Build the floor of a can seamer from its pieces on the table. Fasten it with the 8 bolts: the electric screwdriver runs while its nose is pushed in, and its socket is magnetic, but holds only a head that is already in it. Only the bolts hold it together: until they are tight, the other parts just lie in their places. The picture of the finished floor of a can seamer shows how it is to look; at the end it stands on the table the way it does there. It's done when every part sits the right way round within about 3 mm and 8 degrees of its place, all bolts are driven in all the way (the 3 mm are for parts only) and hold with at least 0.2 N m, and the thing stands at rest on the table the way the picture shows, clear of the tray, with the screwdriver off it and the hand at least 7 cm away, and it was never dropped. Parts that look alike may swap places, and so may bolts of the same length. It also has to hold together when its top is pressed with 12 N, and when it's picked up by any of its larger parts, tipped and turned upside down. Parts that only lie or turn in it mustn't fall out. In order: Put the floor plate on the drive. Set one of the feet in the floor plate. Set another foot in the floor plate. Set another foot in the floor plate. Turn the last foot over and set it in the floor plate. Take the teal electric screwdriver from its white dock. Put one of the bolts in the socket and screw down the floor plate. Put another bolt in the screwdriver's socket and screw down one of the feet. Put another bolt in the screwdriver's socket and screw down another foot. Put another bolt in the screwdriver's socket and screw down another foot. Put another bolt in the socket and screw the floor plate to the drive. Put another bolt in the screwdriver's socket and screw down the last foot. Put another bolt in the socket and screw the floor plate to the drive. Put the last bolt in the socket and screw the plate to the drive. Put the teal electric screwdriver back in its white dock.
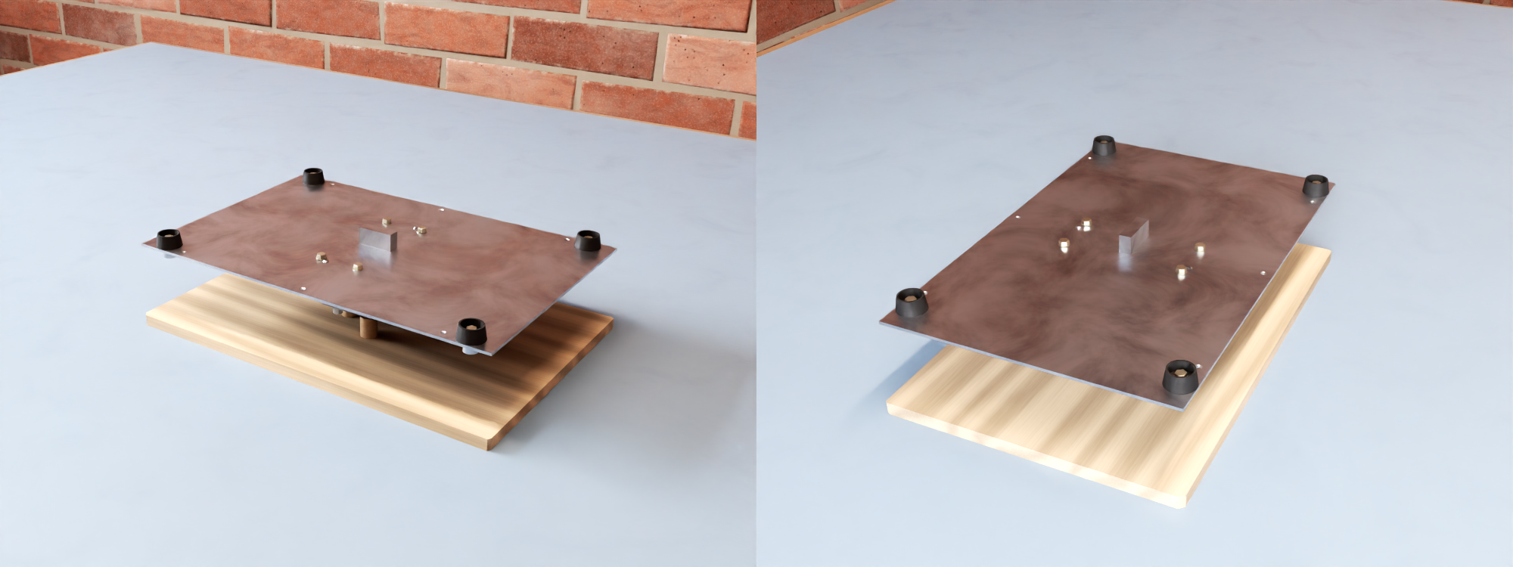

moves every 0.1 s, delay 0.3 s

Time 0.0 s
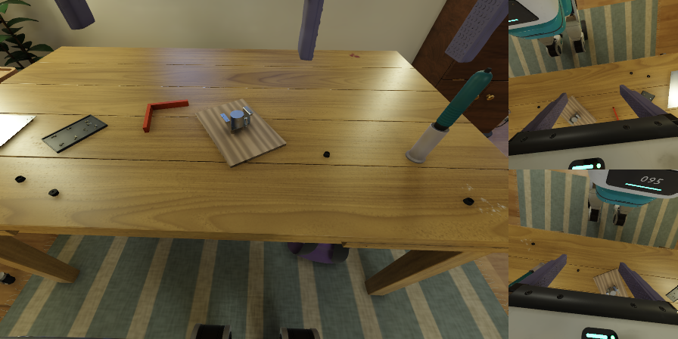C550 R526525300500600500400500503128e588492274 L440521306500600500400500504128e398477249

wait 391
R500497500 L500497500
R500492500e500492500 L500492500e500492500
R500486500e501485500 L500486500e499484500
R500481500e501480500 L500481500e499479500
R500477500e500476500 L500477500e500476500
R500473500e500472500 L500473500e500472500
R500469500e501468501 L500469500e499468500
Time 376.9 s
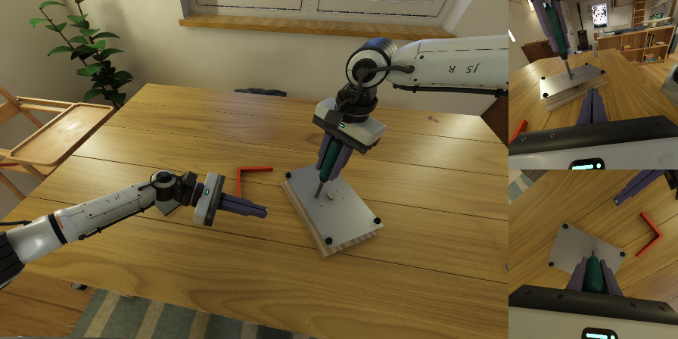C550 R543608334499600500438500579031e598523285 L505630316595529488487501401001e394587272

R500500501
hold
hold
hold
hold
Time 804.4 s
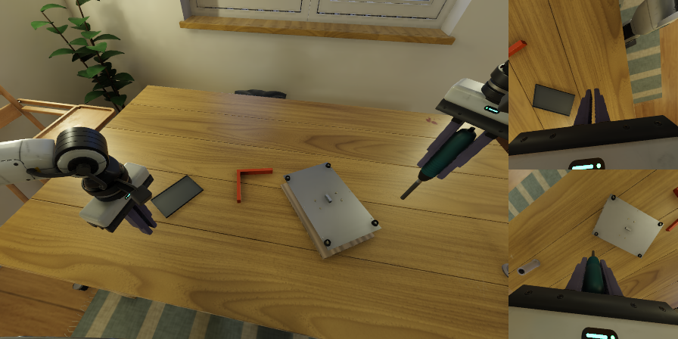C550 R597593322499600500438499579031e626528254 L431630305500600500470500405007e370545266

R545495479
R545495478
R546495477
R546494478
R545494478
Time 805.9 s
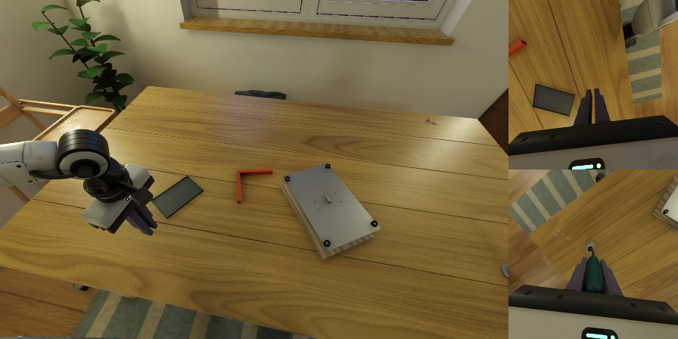C550 R667588287499600500438499579031e635540222 L431631305500600500470500405007e370545266

hold
hold
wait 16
R500501500
R500510500
R500519499
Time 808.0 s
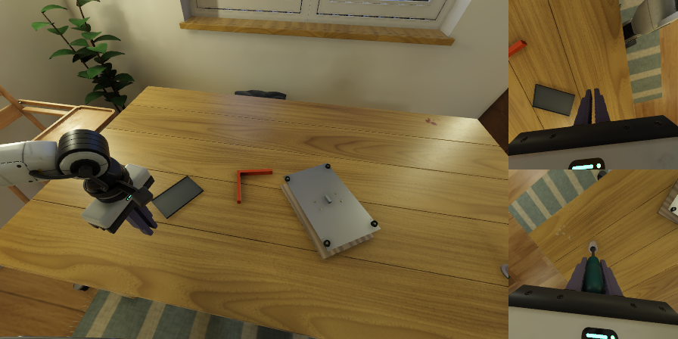C550 R669592286499600500438500579031e635541221 L431631305500600500470500405007e370545266

R500525500
R500528500
R500530501
R500532500
R499533500
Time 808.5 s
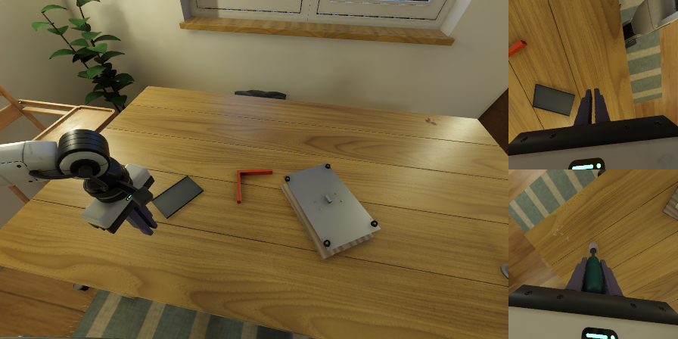C550 R669603286499600500438500579031e634542219 L431631305500600500470500405007e370545266

R500531499
R500526500
R500520500
R500512500
R500507500
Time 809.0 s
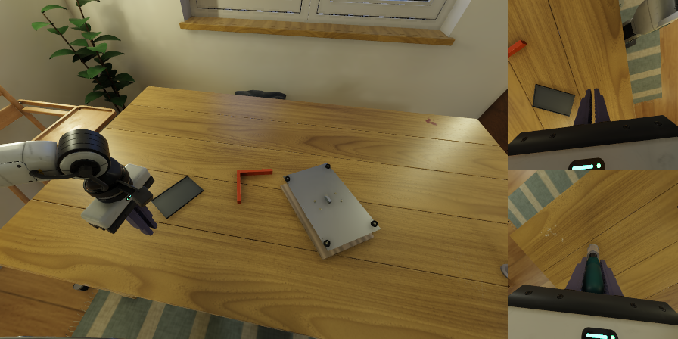C550 R669620286499600500438500579031e634542219 L431631305500600500470500405007e370545266

R500506500
R500505500
R500502500
hold
R500501500
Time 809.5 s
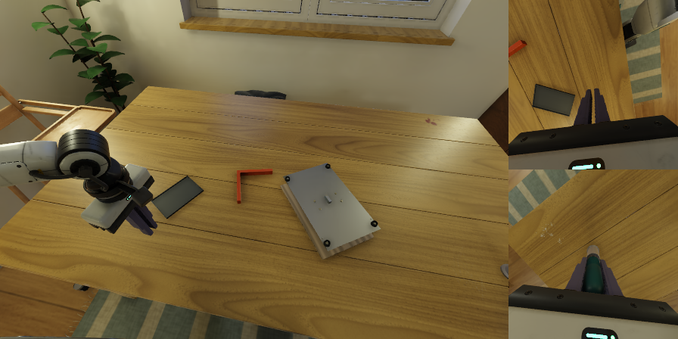C550 R669626286499600500438499579031e635542221 L431631305500600500470500405007e370545266

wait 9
R500502500500500500529
hold
hold
hold
hold
hold
R500499500
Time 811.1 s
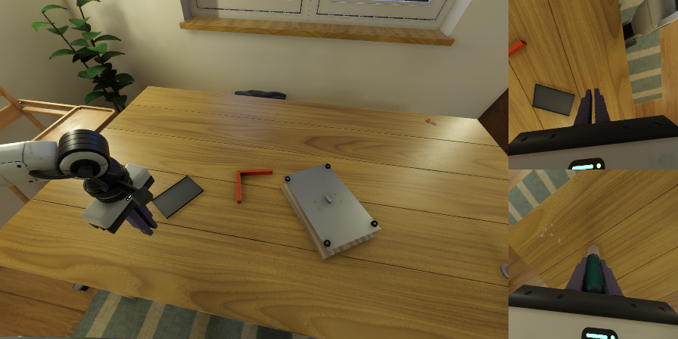C550 R669626286500600500438500579039e635542221 L431631305500600500470500405007e370545266

R500497501
R500494501
R500489500
R500483500
R500474500
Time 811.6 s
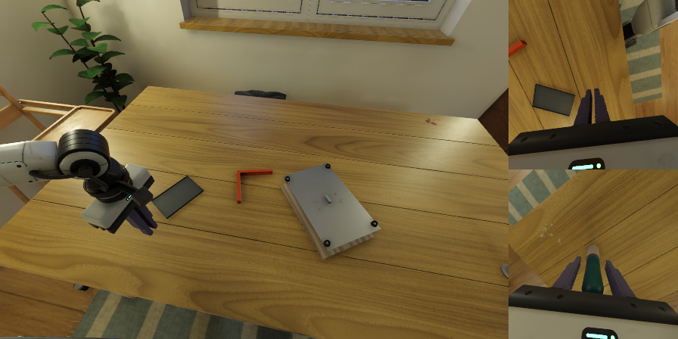C550 R669626286499600500438500579060e635542221 L431631305500600500470500405007e370545266

R500465500
R500460500
R500459500
R499460499
R499462499
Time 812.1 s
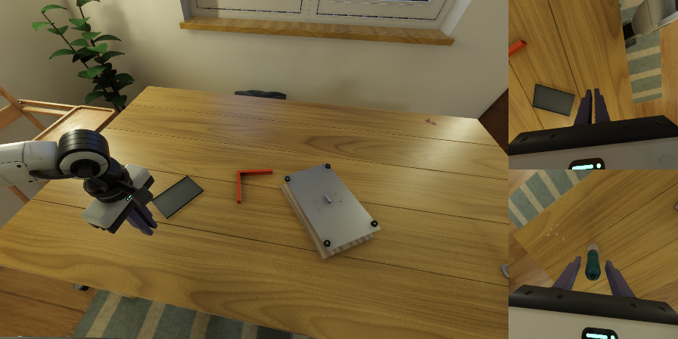C550 R669612286500600500438499579060e635542219 L431631305500600500470500405007e370545266

R500469500
R500479501
R500490501
hold
hold
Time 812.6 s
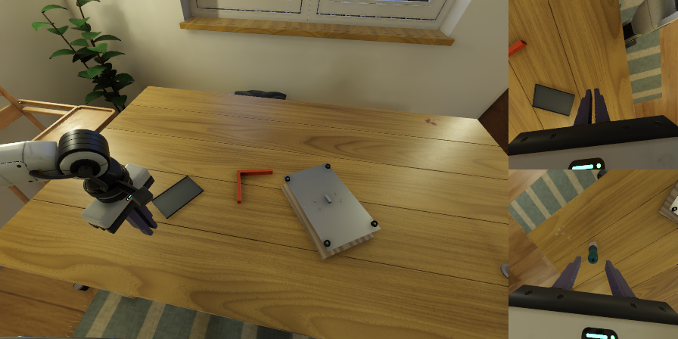C550 R669592286500600500438499579060e635541220 L431631305500600500470500405007e370545266

hold
hold
hold
hold
hold
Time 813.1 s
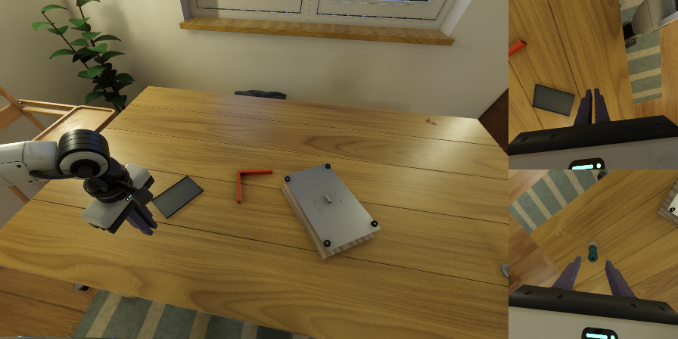C550 R669591286500600500438500579060e635540221 L431631305500600500470500405007e370545266

hold
hold
hold
hold
hold
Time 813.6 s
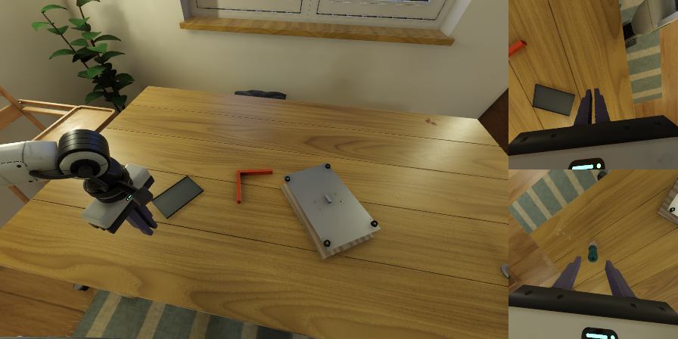C550 R669591286500600500438500579060e635540221 L431631305500600500470500405007e370545266

done
